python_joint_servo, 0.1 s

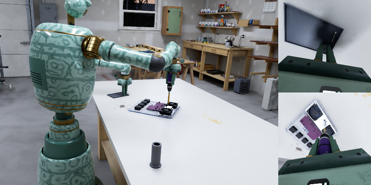R joints 72 62 -55 90 122 -126 -109, 503 -421 204, 0 1 -100, -7 -100 -1, 32. L joints 71 3 -79 51 91 -96 -15, 564 38 15, 0 0 -100, 100 -3 0, 12. Torso joints 306. Base. Camera -716 -1223 557, 72 63 -28, 66 -75 4
right.servo_j([1.249, 1.083, -0.954, 1.572, 2.131, -2.193, -1.901])
right.gripper.move(0.032)
left.servo_j([1.242, 0.048, -1.373, 0.883, 1.597, -1.674, -0.267])
left.gripper.move(0.012)
torso.move(0.306)
base.move(0.000, 0.000, 0.000)

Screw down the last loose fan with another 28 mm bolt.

right.servo_j([1.252, 1.084, -0.954, 1.573, 2.134, -2.196, -1.898])
right.gripper.move(0.000)
left.servo_j([1.233, 0.046, -1.353, 0.884, 1.582, -1.684, -0.265])
